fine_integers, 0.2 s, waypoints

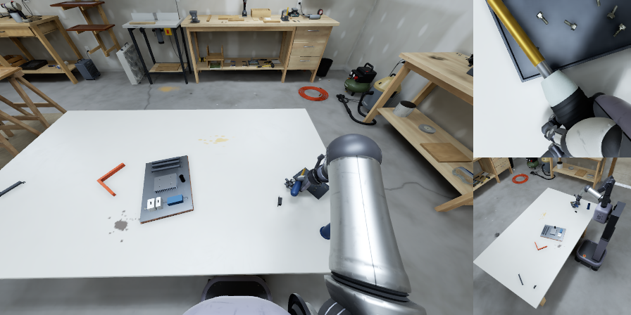R 532 -234 803, 46 81 -36, -32 -23 -92, 0, tips 14 56 98, 18 60 104, 4 32 101, -10 46 101. Base. Head 0 50. Camera 129 -2 1434, 65 0 -76, 0 -100 0
53188,-23391,80282,-18341,6509,-2315,0,1418,5568,9794,1757,6005,10436,423,3159,10136,-1030,4593,10125,0,0,0,-10,8655

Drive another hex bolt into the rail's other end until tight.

53384,-23692,80601,-17826,6454,-2487,0,1726,6885,8963,1668,5248,10288,438,2794,9966,-1029,4374,10023,-8,6,-1,-4,8655
